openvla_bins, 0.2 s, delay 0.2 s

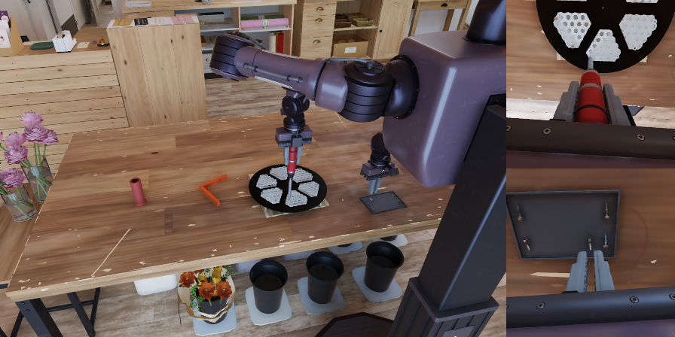R 456 82 1327, 1 82 58, -94 20 -27, 8. L 132 -28 1183, 1 82 58, 98 -12 15, 29. Base. Camera 1644, -1 -82 -58

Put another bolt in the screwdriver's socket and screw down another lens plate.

128 129 129 128 130 129 21 128 128 128 128 128 128 1 128 128 128
